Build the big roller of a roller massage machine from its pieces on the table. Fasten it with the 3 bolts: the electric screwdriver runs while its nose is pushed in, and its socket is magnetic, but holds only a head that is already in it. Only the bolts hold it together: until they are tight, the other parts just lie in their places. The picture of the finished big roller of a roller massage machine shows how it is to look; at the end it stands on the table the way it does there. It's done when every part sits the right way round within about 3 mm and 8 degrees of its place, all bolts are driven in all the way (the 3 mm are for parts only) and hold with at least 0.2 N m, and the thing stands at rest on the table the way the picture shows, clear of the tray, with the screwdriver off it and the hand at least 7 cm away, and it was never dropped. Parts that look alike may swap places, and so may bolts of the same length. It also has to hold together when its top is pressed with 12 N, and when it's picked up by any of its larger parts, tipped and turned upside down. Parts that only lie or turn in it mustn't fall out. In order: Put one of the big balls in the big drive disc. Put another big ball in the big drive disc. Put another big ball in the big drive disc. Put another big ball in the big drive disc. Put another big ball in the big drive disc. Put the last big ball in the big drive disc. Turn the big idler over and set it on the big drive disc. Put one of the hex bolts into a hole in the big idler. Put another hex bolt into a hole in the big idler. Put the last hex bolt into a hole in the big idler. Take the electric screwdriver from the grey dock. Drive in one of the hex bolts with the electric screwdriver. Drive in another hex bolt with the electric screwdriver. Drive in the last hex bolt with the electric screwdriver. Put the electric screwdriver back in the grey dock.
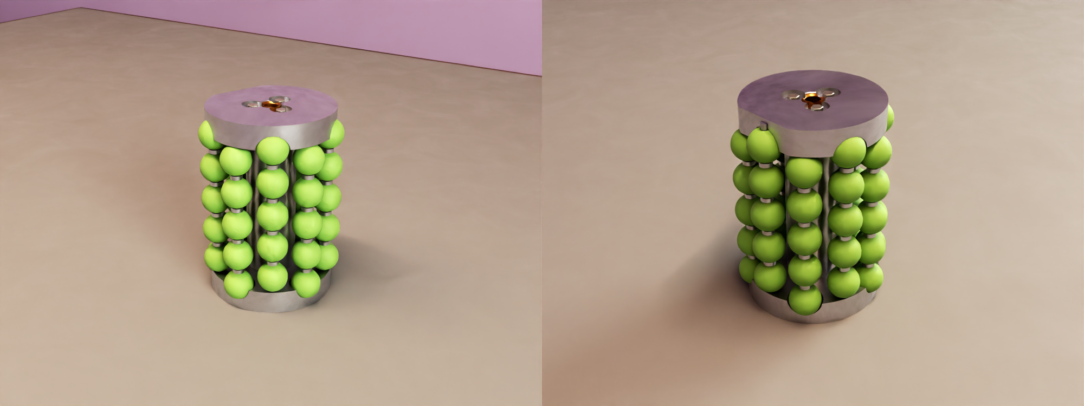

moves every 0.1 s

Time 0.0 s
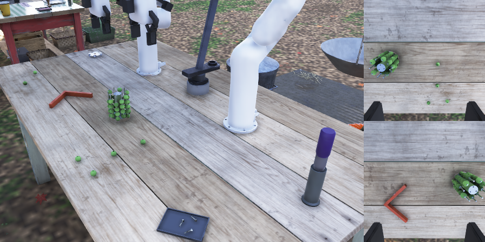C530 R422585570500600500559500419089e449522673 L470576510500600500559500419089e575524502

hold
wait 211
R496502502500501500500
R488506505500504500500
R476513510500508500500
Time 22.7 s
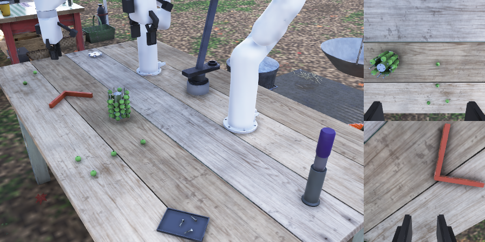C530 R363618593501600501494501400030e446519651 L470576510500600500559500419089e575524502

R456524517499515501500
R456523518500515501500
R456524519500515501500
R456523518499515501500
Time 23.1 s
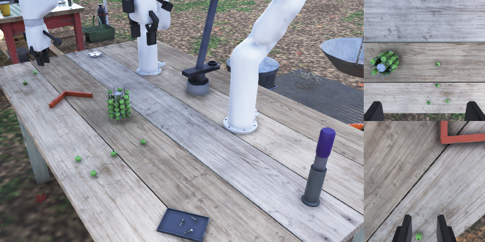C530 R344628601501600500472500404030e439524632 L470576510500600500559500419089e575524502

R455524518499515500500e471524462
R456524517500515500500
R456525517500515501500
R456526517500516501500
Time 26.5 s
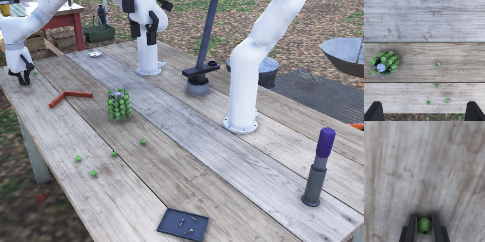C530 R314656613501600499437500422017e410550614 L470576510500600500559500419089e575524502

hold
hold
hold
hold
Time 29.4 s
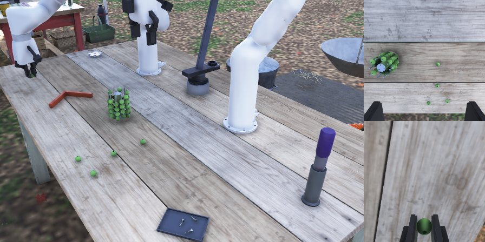C530 R329643605500600499437499422016e425537615 L469576510500600500559500419089e575524502

R546490474
R547490474e533481511
R546490475500500500500
R545490474
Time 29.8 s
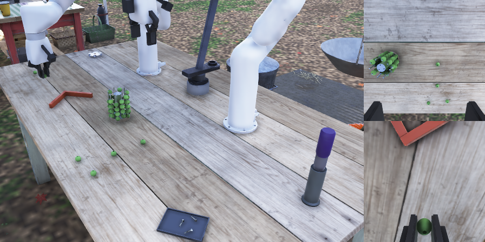C530 R349639594500600498437499422016e439528621 L470576510500600500559500419089e575524502

R545491474
R545490473
R544490474
R545490474
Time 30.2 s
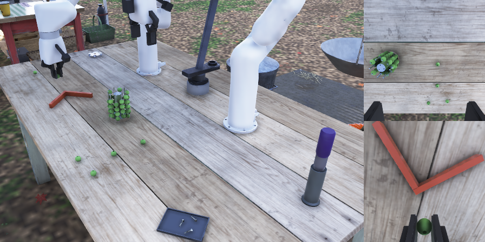C530 R368635583499600499437498422016e447522633 L470576510500600500559500419089e575524502

R547492474
R544492476
R546492475499500500500
R546490475
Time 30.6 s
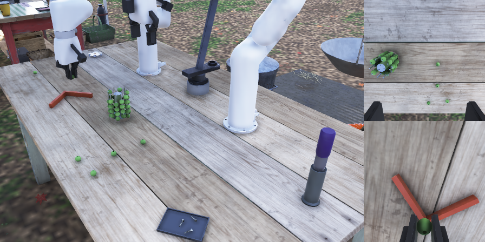C530 R387631572499600498437498422016e447519645 L470576510500600500559500419089e575524502

R545490476
R544489475
R545490475
R546489475e499500504
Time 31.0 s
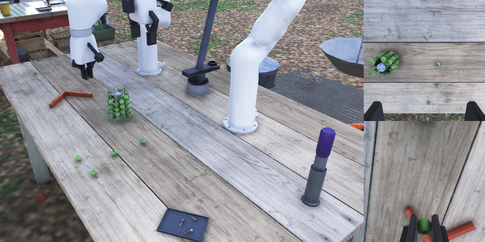C530 R407627562499600498437498422016e448519650 L470576510500600500559500419089e575524502

R545490476
R546489475
R547490473499500500500
R546491473
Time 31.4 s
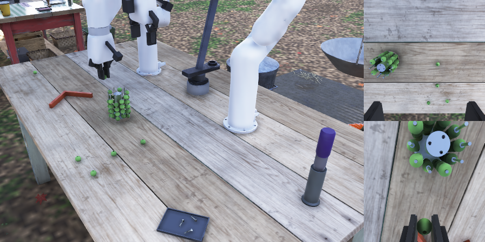C530 R426622551499600497437497423016e449519648 L470576510500600500559500419089e575524502

R544495475
R541498476
R532505481
R515511491
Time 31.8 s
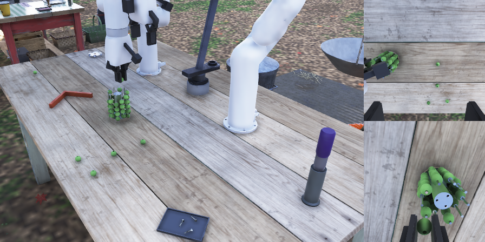C530 R443622542498600497437497422016e454520641 L470576510500600500559500419089e575524502

R503513499
R498507501
hold
hold
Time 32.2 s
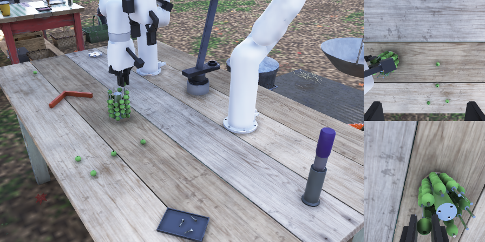C530 R444625541499600497437497422016e456520639 L470576510500600500559500419089e575524502

hold
R500500500
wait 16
R500501500
hold
R500502500
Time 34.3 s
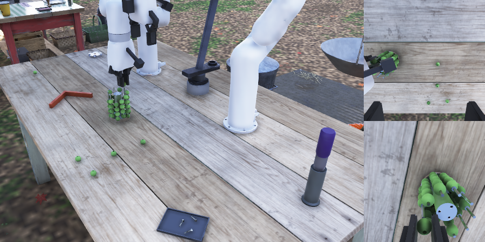C530 R444625541499600497437497423016e456520639 L470576510500600500559500419089e575524502

hold
R500502501
hold
R500501500
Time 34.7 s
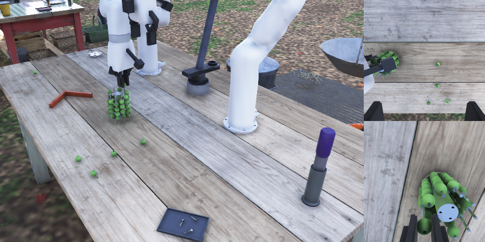C530 R444626541499600497437497423016e456520639 L470576510500600500559500419089e575524502

R500501499
R500502500
hold
R500501500
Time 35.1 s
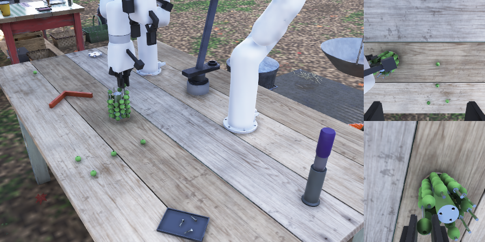C530 R444627541499600497437497423016e456520638 L470576510500600500559500419089e575524502

R500501500
R500502500
hold
R500501500
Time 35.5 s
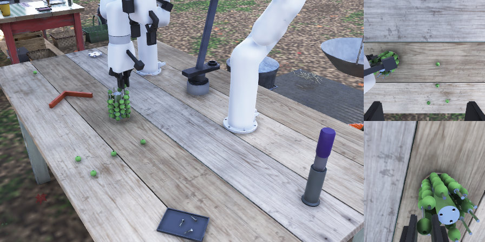C530 R444627541499600497437497423016e456520638 L470576510500600500559500419089e575524502

R499501500
R500502501
R500502501
R500502500
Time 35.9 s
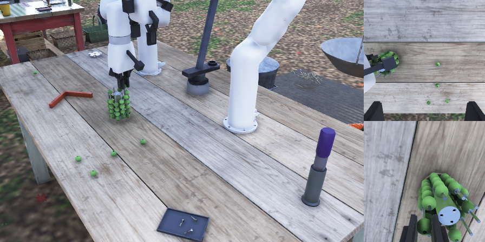C530 R444628541499600497437497423016e456520638 L470576510500600500559500419089e575524502

hold
hold
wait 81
R500501500
R500502500
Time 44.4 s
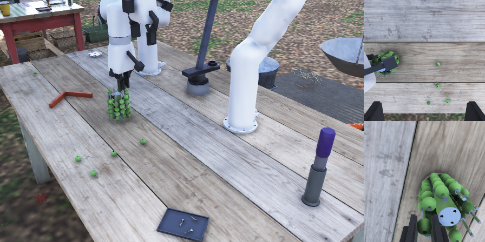C530 R444628541499600497437497423016e456520637 L470576510500600500559500419089e575524502

R500502500500500500515
R500501500500500500505
hold
hold
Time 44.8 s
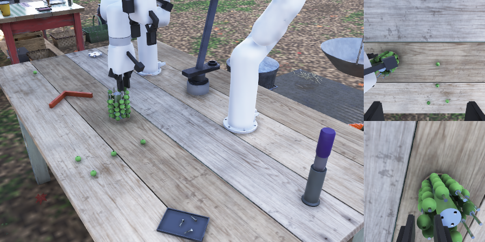C530 R444629541499600497437497422021e456520637 L470576510500600500559500419089e575524502

R500495500
R500486500
R495477504500500500508
R485477513
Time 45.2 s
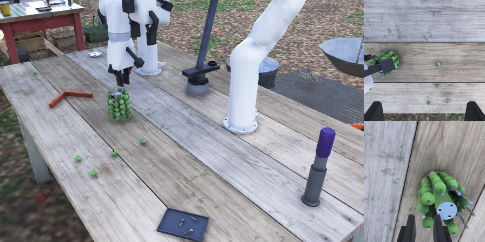C530 R443624542499600497437497422021e455520641 L470576510500600500559500419089e575524502

R472485523501501500500
R463497530
R460506533
R459508534500501500500e485501525
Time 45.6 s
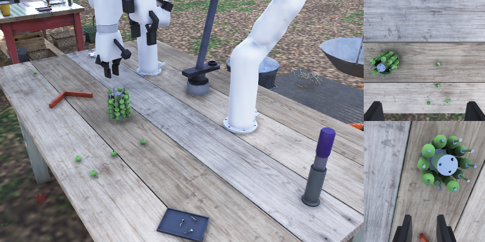C530 R429621553499600498436497423029e448519651 L470576510500600500559500419089e575524502

R460508533
R460509534501501500500
R458509534
R457508534
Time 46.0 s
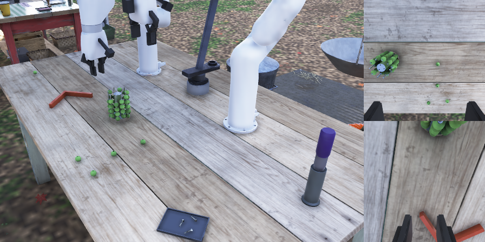C530 R412624568499600498435498424029e444520661 L470576510500600500559500419089e575524502

R458508534500501500500e494503515
R457507535
R457507534501501500500
R459509533
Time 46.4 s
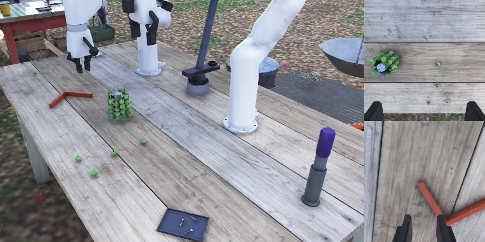C530 R394628582500600498435498424029e443521666 L470576510500600500559500419089e575524502

R457510534
R457509533500501500500e497500496
R459507533
R458507535
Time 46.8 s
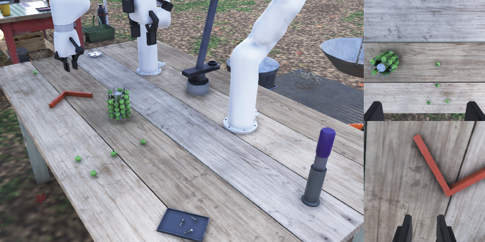C530 R376632596500600498434499425029e442521664 L470576510500600500559500419089e575524502

R461507532500501500500
R467507527e499498473
R470505523501501501500e493500484
R468504524
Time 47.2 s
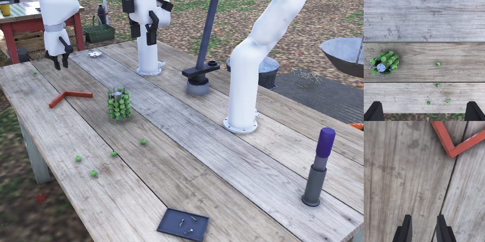C530 R361634608501600499433499426029e440520656 L470576510500600500559500419089e575524502

R462506528
R460510532500501500500
R458510534
R459509534501501500500e472517520
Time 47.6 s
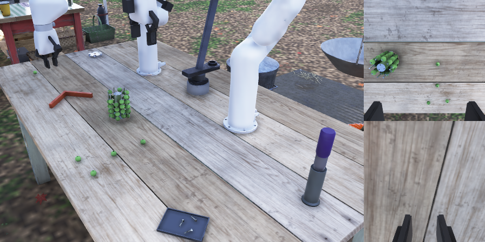C530 R345637621500600499433499426029e426526668 L470576510500600500559500419089e575524502

R457508534
R458508534
R459509534500501500500
R457509533e475523511
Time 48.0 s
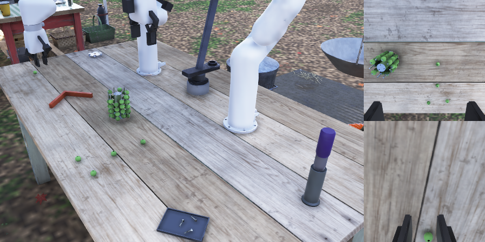C530 R327641636501600499432500427029e415535676 L470576510500600500559500419089e575524502

R459511533501501500500
R467512525501501501500
R480517516
R491515504
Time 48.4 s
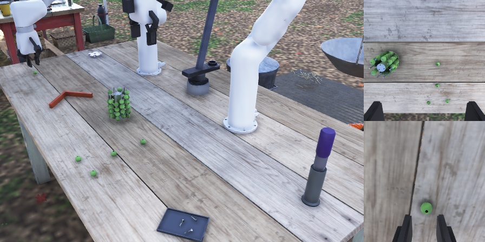C530 R313647647501600500431500428029e406545679 L470576510500600500559500419089e575524502

R498508500
hold
hold
hold
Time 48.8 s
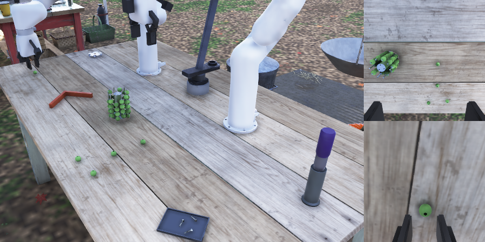C530 R312649647500600500431500428029e405546679 L470576510500600500559500419089e575524502

hold
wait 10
R500504499
R501511498
R502516498
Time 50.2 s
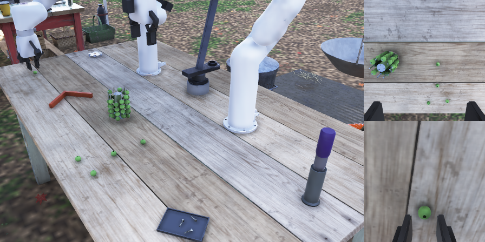C530 R313651646500600500431500428029e404547679 L470576510500600500559500419089e575524502

R501516498
R500511498
Re498501497
hold
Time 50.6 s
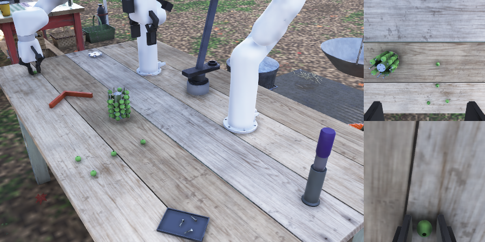C530 R313656646500600500431500428029e403548679 L470576510500600500559500419089e575524502

R500499500500500500479
hold
hold
hold
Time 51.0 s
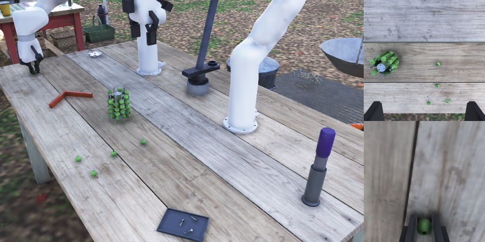C530 R313656646500600500431500428017e403548679 L470576510500600500559500419089e575524502

hold
hold
hold
hold
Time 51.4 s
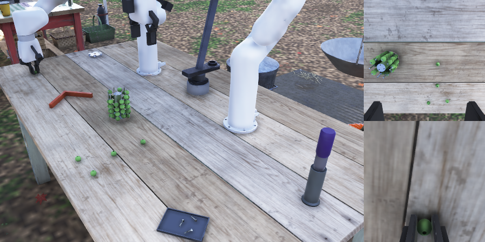C530 R313656646500600500431500428016e403548679 L470576510500600500559500419089e575524502

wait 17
R500499500
R500492499
R500482498500499500500
R508475491500494500500
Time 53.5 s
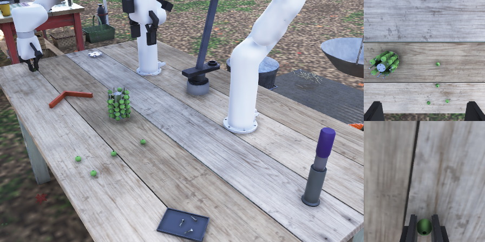C530 R313651645500600500432500427016e404547679 L470576510500600500559500419089e575524502

R520475483500490500500
R530479473500488500500e521477493
R535484468500488500500
R539491467500488499500
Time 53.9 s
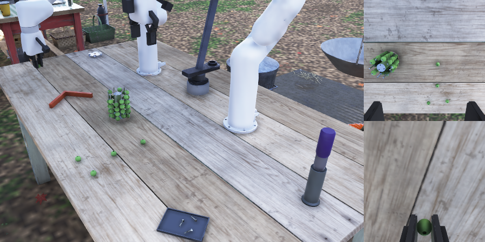C530 R326643634500600500446500416016e412538676 L470576510500600500559500419089e575524502

R540492467500488499500e521481489
R539492466500488499500
R541492465500488499500
R540493468500489500500e522484487
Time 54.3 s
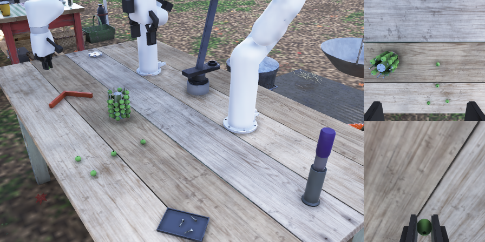C530 R343639619500600500461500408016e421530672 L470576510500600500559500419089e575524502

R540492466499489500500
R538492467499489499500
R537492468500489499500e519490487
R538492466500488500500
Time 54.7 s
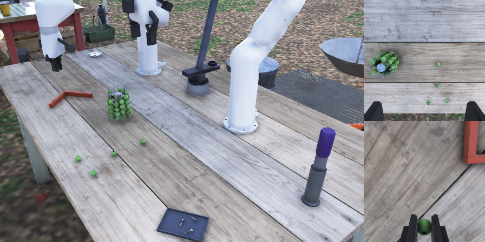C530 R360636605500600500477500403016e430524666 L470576510500600500559500419089e575524502

R539491465500488500500
R538492467500489499500
R539491466500488499500
R540491465500488499500
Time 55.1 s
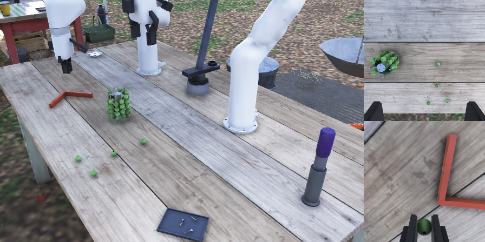C530 R377632591500600500495500400016e435522664 L470576510500600500559500419089e575524502

R539490465500488500500
R538491466500489500500
R539492467500489499500
R539492467500489499500
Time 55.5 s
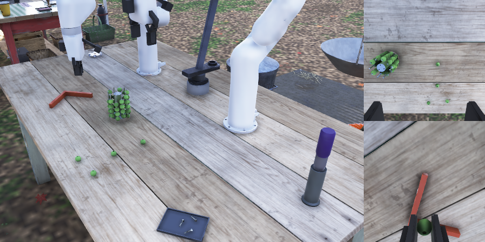C530 R393629576500600501511501401016e436522662 L470576510500600500559500419089e575524502

R539491466499488500500
R539492466499488500500
R537493467500488500500e504498482
R538492467500489500500
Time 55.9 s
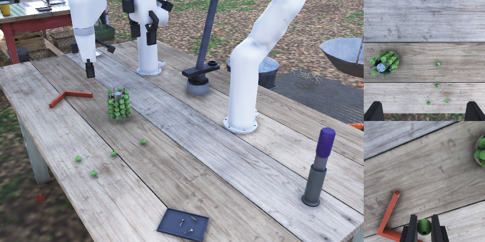C530 R410625562500600501529500404016e438521656 L470576510500600500559500419089e575524502

R539491467500489500500
R539490466500488500500
R539491466500488499500
R538495469499488499500
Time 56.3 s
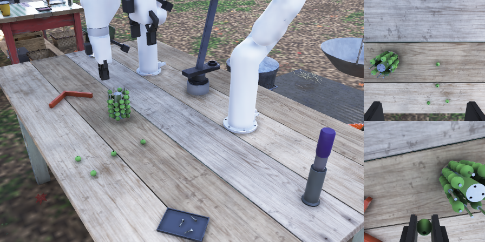C530 R427622548500600501545501411016e447520644 L470576510500600500559500419089e575524502

R533500474499489500500
R521508483499492500500
R508514493500495500500
R497512500
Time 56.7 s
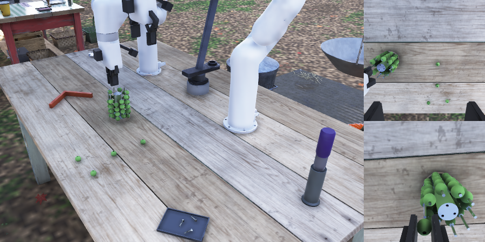C530 R434625542500600501554501416016e460521636 L470576510500600500559500419089e575524502

hold
hold
hold
hold
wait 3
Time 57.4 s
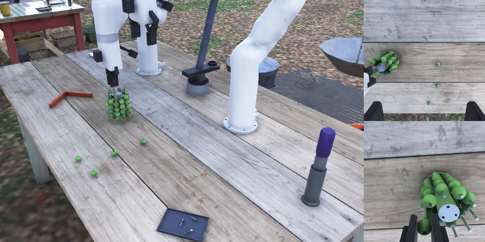C530 R434626542500600500554500416016e461521635 L470576510500600500559500419089e575524502

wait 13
R500501500
hold
hold
R500501500
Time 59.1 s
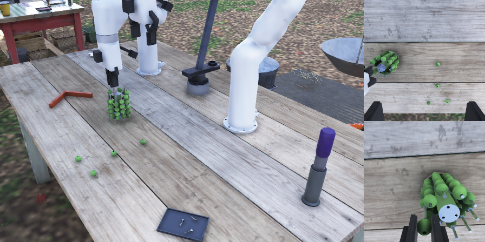C530 R434626542500600500554500416016e461521635 L470576510500600500559500419089e575524502

hold
R500502500
R500502500
hold
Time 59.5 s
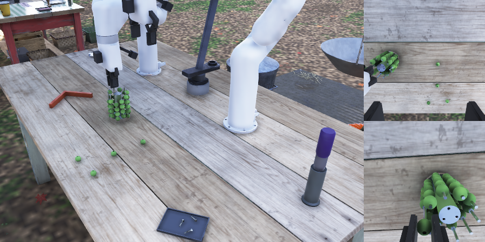C530 R434627542500600500554500416016e462521634 L470576510500600500559500419089e575524502

R500501500
hold
R501501500
hold
R500501500
R500502500
hold
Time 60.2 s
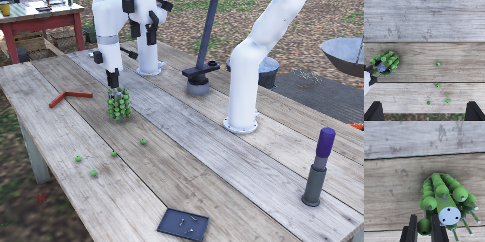C530 R434627542500600500554500416016e462521634 L470576510500600500559500419089e575524502

R500503500e506501497
hold
R500504500
hold
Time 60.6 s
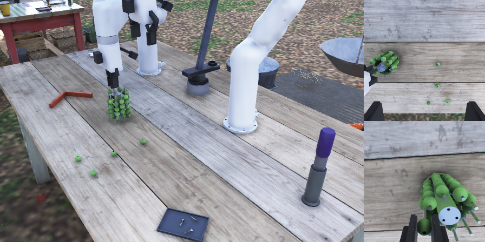C530 R434627542500600501554500416016e463521634 L470576510500600500559500419089e575524502

hold
hold
hold
hold
hold
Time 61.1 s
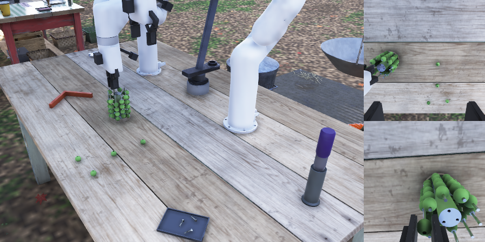C530 R434628542500600500554500416016e463522633 L470576510500600500559500419089e575524502

hold
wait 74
L500503499500499500500
R500501500 L500511497500497500500
L499523493500494500500
